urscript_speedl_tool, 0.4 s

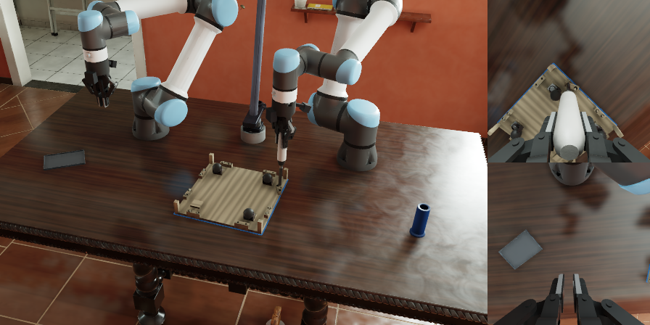R -479 800 1563, -1 100 0, 94 0 -34, 11. L 128 861 1407, 0 100 1, 43 1 -90, 29. Camera 1075, 0 56 83, 100 -1 0

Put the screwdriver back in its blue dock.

speedl(in_tool([0.000, 0.000, 0.000, 0.00, 0.00, 0.00]), a=5) # right
rq_move(222) # right
speedl(in_tool([0.000, 0.000, 0.000, 0.00, 0.00, 0.00]), a=5) # left
rq_move(197) # left
